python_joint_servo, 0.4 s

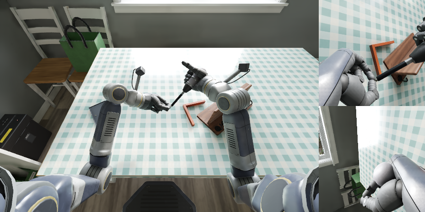R joints 38 23 -44 118 28 -59 134, 559 -107 267, 65 73 21, 59 -30 -75, 0, tips 16 21 124, 21 27 114, 6 42 76, -10 38 74, -22 37 73. L joints 3 24 -17 103 48 -91 68, 434 -49 144, -33 -88 -35, -80 6 60, 0, tips 17 -38 106, 19 -51 108, 7 -44 66, -10 -42 59, -21 -41 53. Torso joints 504. Base. Head 0 53. Camera 107 0 597, 60 0 -80, 0 -100 0
right.servo_j([0.668, 0.401, -0.764, 2.054, 0.497, -1.030, 2.336])
right.gripper.move(0.000)
right.move_thumb(0.016, 0.021, 0.124)
right.move_index(0.021, 0.027, 0.114)
right.move_middle(0.006, 0.042, 0.076)
right.move_ring(-0.010, 0.038, 0.074)
right.move_little(-0.022, 0.037, 0.073)
left.servo_j([0.044, 0.414, -0.295, 1.806, 0.832, -1.594, 1.193])
left.gripper.move(0.000)
left.move_thumb(0.017, -0.038, 0.106)
left.move_index(0.019, -0.051, 0.108)
left.move_middle(0.007, -0.044, 0.066)
left.move_ring(-0.010, -0.042, 0.059)
left.move_little(-0.021, -0.041, 0.053)
torso.move(0.504)
base.move(0.000, 0.000, 0.000)
head.move(0.000, 0.925)

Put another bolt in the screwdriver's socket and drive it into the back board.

right.servo_j([0.662, 0.403, -0.765, 2.051, 0.492, -1.034, 2.342])
right.move_thumb(0.023, 0.047, 0.117)
right.move_index(0.025, 0.010, 0.099)
right.move_middle(0.006, 0.043, 0.073)
right.move_ring(-0.010, 0.040, 0.066)
right.move_little(-0.021, 0.039, 0.060)
left.move_thumb(0.018, -0.041, 0.105)
left.move_index(0.019, -0.049, 0.106)
